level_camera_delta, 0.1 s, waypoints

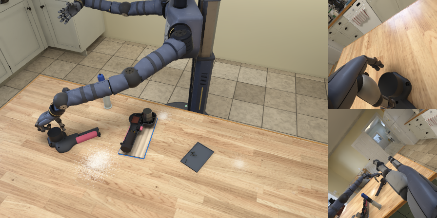R -526 676 1522, 59 6 -80, -80 -3 -60, 48, tips 69 88 87, 34 146 94, 5 156 99, -23 148 93, -49 124 82. L -532 931 808, 1 100 -1, 100 -1 1, 85, tips 15 3 124, 24 -97 125, 6 -97 126, -10 -40 66, -21 -39 60. Base. Camera 1016, 0 70 71, 100 0 0

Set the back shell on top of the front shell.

R500500500500500500499t499500500i500500500m500502499r500499501 L499523499501500500499t500500500i500500500m500500500r500500500l500500500 B500500500
